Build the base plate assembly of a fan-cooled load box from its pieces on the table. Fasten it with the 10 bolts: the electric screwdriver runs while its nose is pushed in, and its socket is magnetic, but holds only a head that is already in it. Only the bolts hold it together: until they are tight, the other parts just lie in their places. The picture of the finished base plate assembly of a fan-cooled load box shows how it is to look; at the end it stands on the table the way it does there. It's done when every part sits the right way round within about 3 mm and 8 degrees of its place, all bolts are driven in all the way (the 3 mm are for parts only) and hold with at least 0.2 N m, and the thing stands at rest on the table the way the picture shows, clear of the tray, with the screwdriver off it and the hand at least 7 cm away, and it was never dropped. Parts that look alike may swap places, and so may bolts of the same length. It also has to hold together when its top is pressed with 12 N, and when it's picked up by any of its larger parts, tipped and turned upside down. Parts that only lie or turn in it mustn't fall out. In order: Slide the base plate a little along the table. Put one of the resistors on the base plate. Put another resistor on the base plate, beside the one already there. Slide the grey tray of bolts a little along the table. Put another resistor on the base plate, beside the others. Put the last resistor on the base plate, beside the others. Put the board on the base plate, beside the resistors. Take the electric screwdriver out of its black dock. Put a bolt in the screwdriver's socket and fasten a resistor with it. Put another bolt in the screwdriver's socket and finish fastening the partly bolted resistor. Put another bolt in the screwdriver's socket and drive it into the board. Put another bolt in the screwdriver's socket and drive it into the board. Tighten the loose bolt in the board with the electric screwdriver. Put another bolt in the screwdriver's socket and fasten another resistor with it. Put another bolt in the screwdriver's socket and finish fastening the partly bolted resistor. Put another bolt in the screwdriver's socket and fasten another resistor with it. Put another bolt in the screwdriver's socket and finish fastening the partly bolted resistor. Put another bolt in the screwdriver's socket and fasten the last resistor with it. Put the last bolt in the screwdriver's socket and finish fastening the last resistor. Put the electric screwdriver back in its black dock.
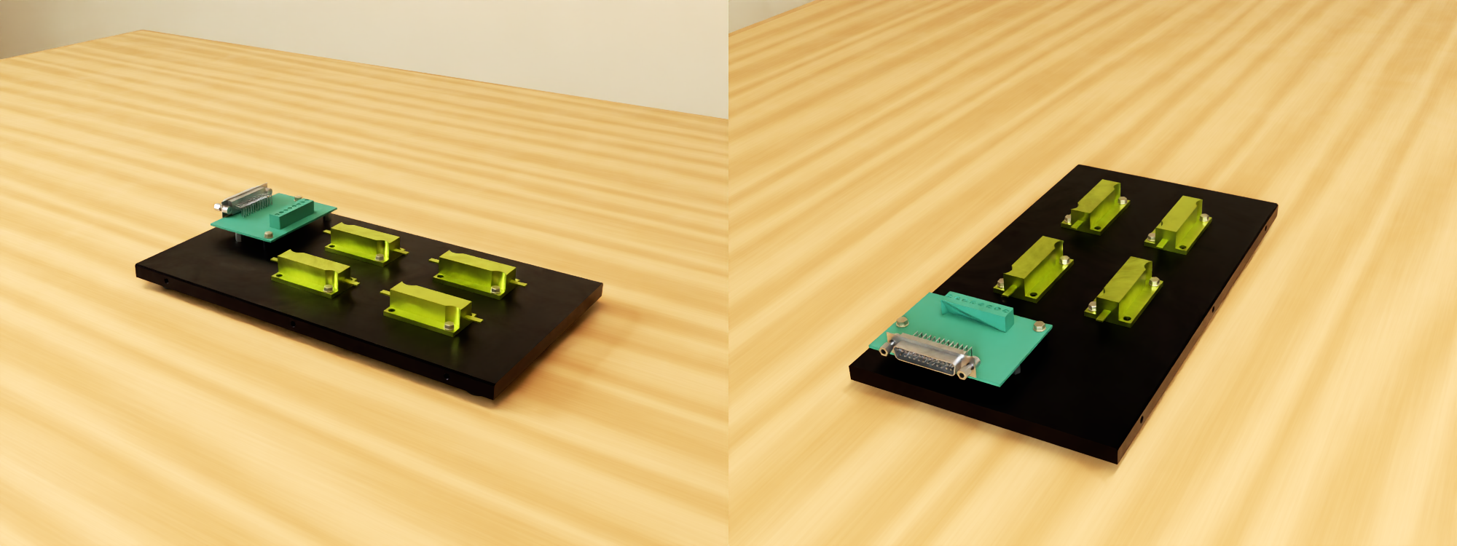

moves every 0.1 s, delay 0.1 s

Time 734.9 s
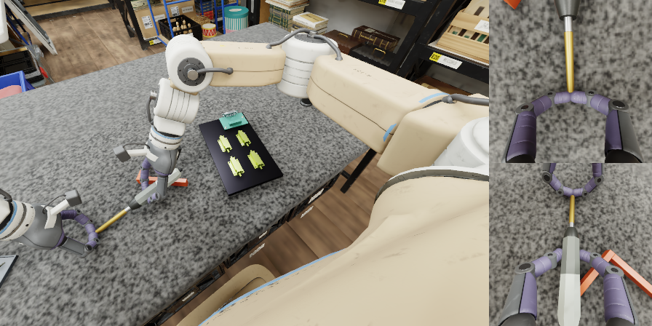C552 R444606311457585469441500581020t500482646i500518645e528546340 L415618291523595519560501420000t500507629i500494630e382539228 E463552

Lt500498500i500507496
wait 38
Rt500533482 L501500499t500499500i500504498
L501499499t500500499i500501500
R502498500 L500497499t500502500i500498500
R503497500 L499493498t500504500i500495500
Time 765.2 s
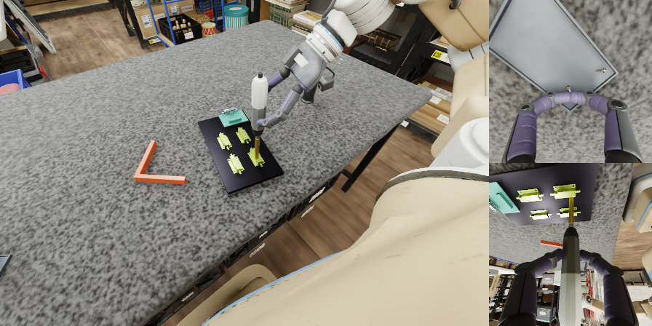C552 R508569335438577485524500403020t500482645i500519646e598536332 L374614271498600499424499565000t500505628i500495629e381521223 E463552

L497500494
hold
Ri500454469
hold
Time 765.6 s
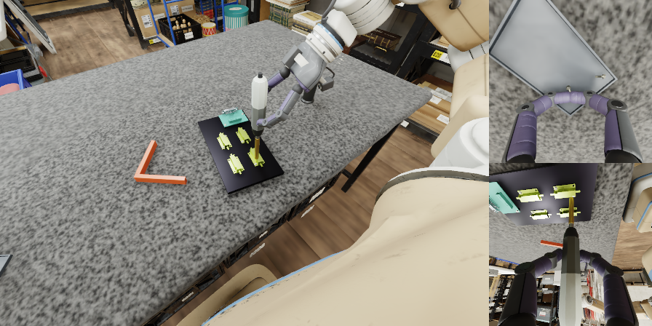C552 R508569335438577485524500403020t500482645i500519646e598536332 L373614270498600499424499565000t500505628i500495629e380521221 E463552

hold
Le496514499
L500499498
L500497498
L500494499t500483487
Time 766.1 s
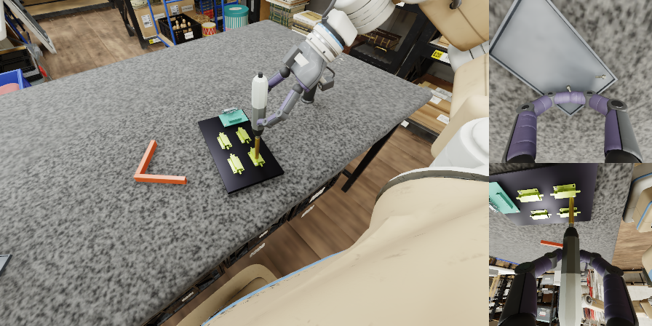C552 R509569335438577485524500403020t500482645i500519646e598536332 L373614270498600499424499565000t500505628i500495629e379524220 E463552

L500489500t500489492i500519487
L500486500t500500499i500504497
L499487499t500508501i500494501
L499490499t500507502i500493502
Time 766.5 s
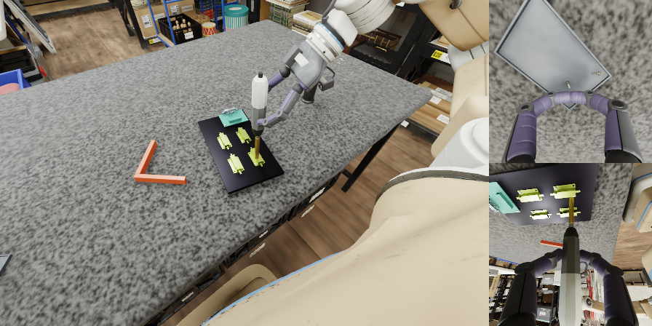C552 R509569335438577485524500403020t500482645i500519646e598536332 L373609270498600500424499565000t500507629i500495629e379522220 E463552

L499494499t500505501
hold
hold
Li500499500
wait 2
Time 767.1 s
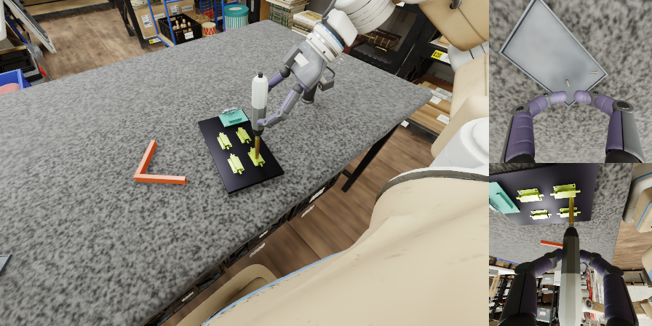C552 R509569335438577485524500403020t500482645i500519645e598536332 L372608270498600499424499565009t500513630i500488631e379520220 E463552

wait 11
Rt500532482
hold
hold
hold
hold
hold
hold
hold
Ri500454468
hold
hold
hold
hold
hold
hold
hold
hold
hold
L500501498501499500500
L500503497501498499500
Rt500532483 L499505496500498499500
L499506496500498500500
L500506496500497500500
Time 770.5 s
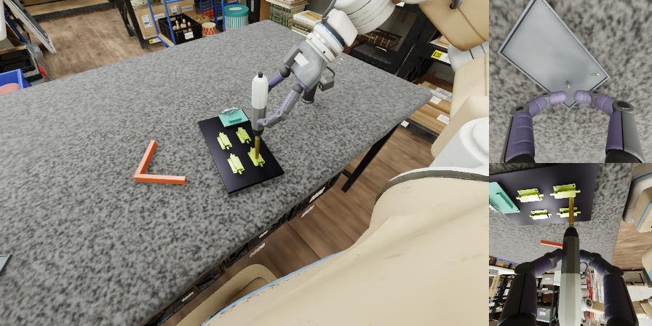C552 R509569335438577485524500403020t500482645i500519645e598536332 L372609270499600500422499563009t500513630i500487631e379521219 E463552

L500506496
L500505497501499500500
L500503498501499500500
L500501498
